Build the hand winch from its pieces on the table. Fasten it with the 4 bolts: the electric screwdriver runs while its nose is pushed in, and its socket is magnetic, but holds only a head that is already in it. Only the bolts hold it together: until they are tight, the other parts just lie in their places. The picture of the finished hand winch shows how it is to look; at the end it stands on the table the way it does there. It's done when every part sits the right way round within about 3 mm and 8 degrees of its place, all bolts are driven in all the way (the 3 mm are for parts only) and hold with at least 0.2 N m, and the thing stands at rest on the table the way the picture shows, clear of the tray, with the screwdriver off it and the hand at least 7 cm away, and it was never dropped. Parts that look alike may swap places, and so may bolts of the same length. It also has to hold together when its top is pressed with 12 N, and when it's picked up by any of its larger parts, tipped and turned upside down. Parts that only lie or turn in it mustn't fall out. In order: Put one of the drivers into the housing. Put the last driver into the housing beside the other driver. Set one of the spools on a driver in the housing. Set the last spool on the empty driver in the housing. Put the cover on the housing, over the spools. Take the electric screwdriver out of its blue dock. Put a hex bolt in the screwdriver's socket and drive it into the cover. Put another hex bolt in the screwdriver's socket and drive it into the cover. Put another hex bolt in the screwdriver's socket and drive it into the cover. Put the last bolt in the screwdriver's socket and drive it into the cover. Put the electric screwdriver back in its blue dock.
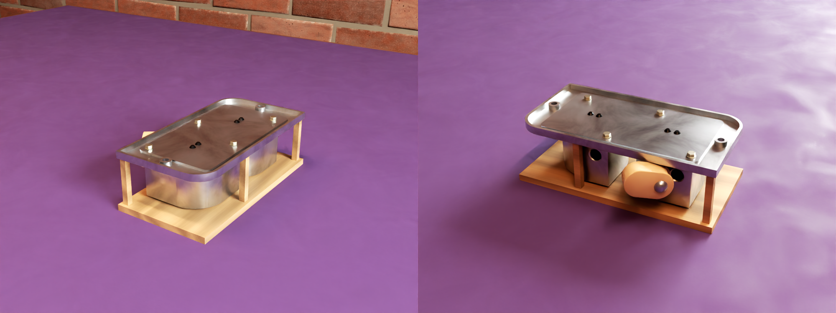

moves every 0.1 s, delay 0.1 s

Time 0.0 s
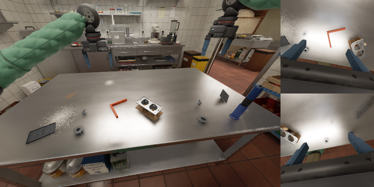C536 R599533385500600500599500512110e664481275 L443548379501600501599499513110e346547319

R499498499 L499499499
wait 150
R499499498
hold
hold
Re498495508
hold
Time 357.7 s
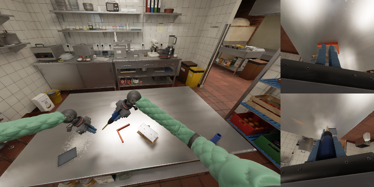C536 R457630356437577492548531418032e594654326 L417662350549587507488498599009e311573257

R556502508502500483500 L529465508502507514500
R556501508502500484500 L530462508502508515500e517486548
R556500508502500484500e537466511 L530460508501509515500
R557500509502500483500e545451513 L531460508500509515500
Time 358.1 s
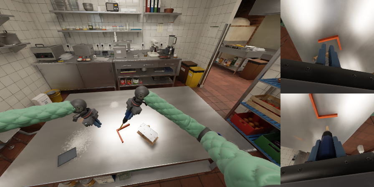C536 R480631360457590495554521419032e609643330 L428647353532595505500494600009e316568272

R556499509503500483500e548441513 L531460508500509515500
R555500507502500484500e544444510 L530463507500509514500
R551499507502500486500e538448507 L527465507499508513500
R545500507502500487500e532452504 L522471505499506511500
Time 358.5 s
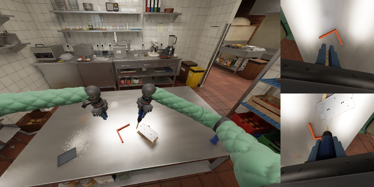C536 R504633363481598498558509419032e629621334 L441631357511599503515496599009e326558294

R535502505501500490500e523464502 L515481503500504507500
R524503502500500493500 L507491501500502503500
R516504501501500495500 L501497499
R510502501501500497500
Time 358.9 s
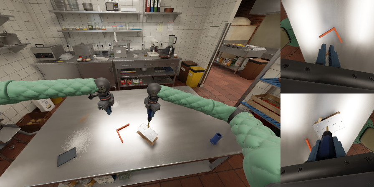C536 R518634366496600500559502419032e639605334 L447622359500600502521498598009e334552305

R504501500
R501500499500500499500
R500499499
hold
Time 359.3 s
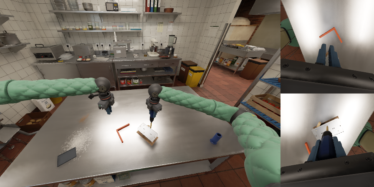C536 R522636367500600500559500420032e641605333 L447622359500600501522499598009e334551305

R499498499
hold
R500498499
hold
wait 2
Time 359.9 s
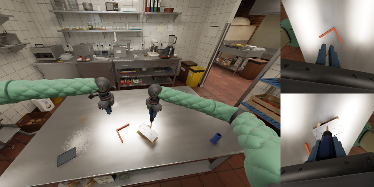C536 R522636367500600500559500420032e641605333 L447622359500600501522499598009e334551305

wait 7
R499498499
R499500499
R498502498
R499503498
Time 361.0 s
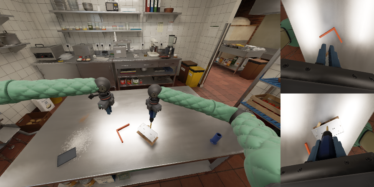C536 R522637367500600500559500419032e641605333 L447622359500600501522499598009e334551305

R500503499
R500504499
R500503499
R500502499
